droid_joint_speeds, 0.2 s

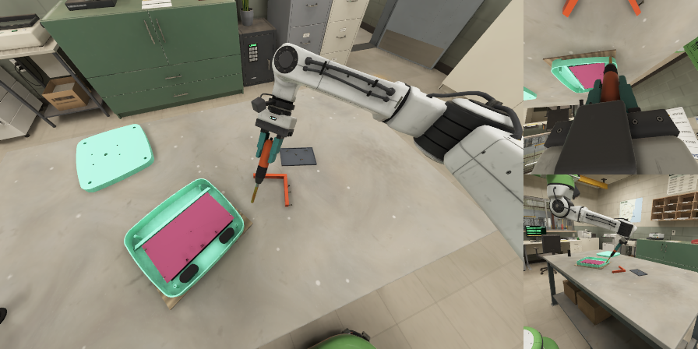R joints 45 73 -82 93 108 -95 104, 818 46 963, -38 42 -82, -80 -60 6, 30. Torso joints 453. Base. Head -20 56. Camera 509 171 1362, 52 -19 -83, -34 -94 0

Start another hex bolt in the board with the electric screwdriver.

[0.60, -0.15, -0.04, 0.09, 0.22, 0.09, 0.07, 1.00, -0.002, 0.000, 0.000, 0.00, 0.00, 0.00]
